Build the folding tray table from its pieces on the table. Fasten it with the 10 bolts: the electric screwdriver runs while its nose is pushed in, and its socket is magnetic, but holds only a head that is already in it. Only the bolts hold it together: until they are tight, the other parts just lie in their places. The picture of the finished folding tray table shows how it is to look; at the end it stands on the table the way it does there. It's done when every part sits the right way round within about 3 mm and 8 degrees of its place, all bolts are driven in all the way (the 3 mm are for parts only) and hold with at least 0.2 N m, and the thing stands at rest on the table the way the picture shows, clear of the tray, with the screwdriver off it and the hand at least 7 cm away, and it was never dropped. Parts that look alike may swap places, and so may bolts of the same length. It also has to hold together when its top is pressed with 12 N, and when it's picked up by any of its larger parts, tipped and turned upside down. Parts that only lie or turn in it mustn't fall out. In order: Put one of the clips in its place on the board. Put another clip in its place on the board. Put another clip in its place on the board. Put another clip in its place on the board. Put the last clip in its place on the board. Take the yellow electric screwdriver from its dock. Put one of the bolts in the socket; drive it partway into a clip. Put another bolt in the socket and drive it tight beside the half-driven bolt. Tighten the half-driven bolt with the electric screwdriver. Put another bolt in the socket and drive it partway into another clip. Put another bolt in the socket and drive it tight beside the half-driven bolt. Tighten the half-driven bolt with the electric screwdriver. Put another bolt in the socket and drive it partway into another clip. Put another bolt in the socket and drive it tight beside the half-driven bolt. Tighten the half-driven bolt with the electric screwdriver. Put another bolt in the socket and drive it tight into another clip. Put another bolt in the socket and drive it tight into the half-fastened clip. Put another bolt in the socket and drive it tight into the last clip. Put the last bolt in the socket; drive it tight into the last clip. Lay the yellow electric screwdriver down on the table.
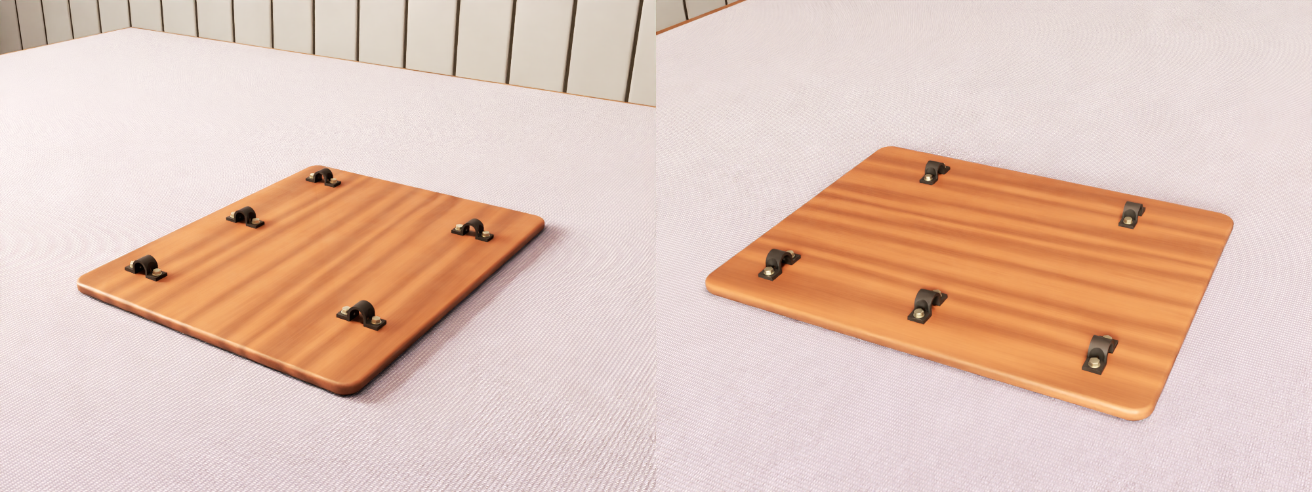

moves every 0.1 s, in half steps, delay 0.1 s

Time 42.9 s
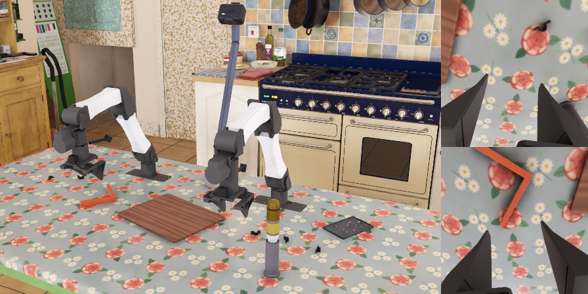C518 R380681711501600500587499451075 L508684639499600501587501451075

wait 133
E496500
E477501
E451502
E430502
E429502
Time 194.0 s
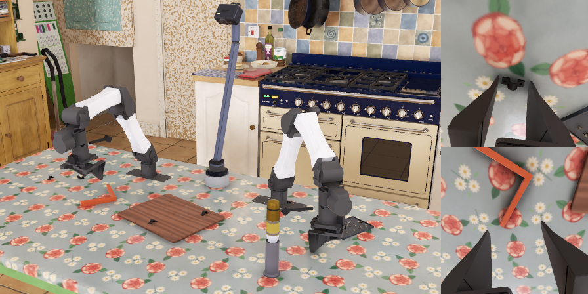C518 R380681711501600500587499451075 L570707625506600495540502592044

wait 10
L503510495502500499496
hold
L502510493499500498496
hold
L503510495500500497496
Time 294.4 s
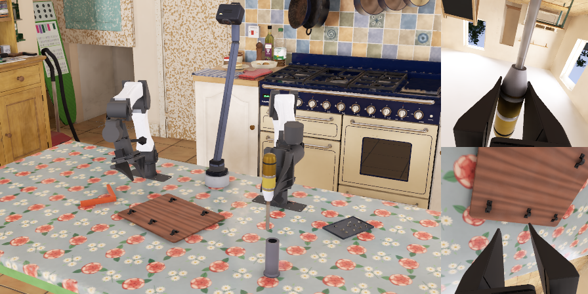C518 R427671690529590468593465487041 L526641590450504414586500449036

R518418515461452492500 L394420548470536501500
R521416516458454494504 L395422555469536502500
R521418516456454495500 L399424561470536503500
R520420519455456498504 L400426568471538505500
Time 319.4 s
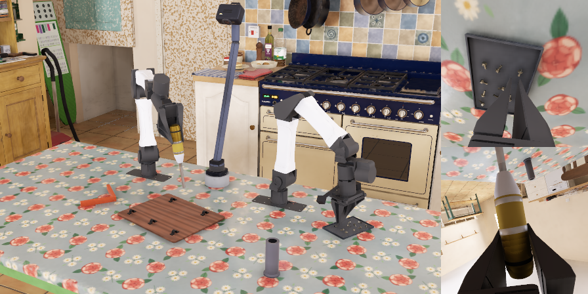C518 R464631685542529414591489541037 L598703662515599502448506585009

L496518505505502504500
L497516504503500505500
L500514504503500505500
L499512503
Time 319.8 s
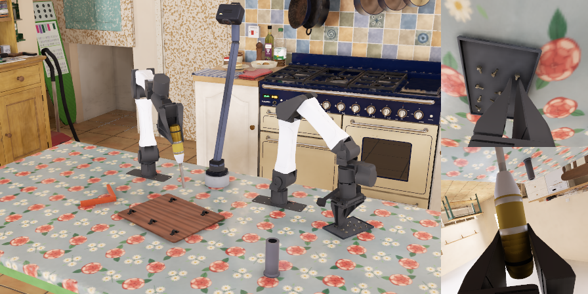C518 R464631685542529414591489541037 L597706663512599505448502586010

L499510503
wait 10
L498510501502500503490
hold
L503510501501500502500
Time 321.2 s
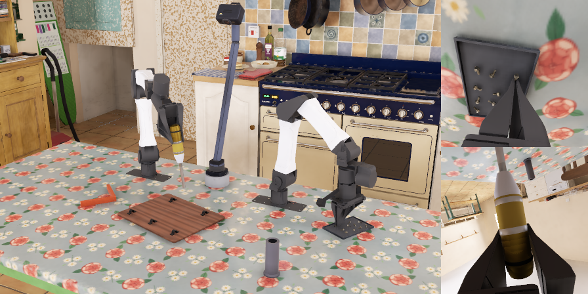C518 R464631685542529414591489541037 L597706663511599505449501586002

hold
hold
hold
hold
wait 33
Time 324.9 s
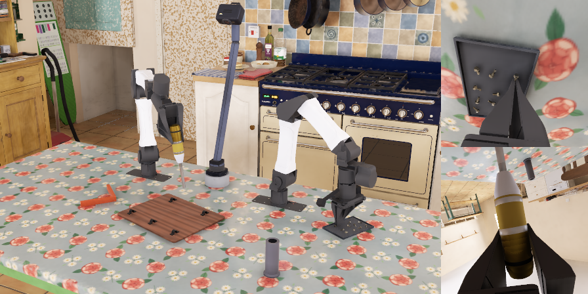C518 R464631685542529414591489541037 L597706663511599505448501586001

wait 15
L503496498500500500500
L506476494498500497500
L504452491496502497500
R503414496 L497432483492504498500
R503414496470500487500 L479438466490508503500
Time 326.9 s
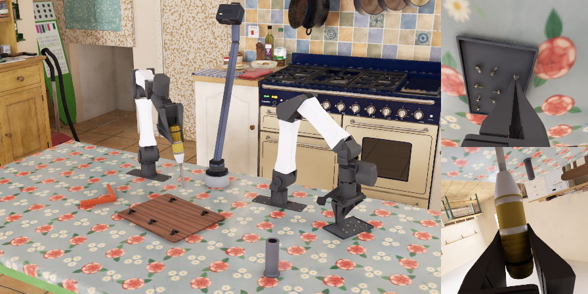C518 R464631685542529414591489541037 L596703663511599506449501586001

R503412498 L450460448491518512500
R505412497469500485500 L421478434488526520500
R502412496 L402486429489530525500
R503412496 L388492428488532527500
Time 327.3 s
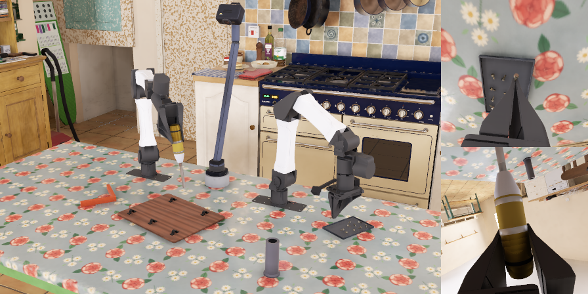C518 R464630685542528414591489541037 L589695654505600498458504591001

R504412500470500487500 L382498429487532526500
R502410499467500486500 L377500441490532526500
R502410499 L378500454492532527500
L373500466493532529500
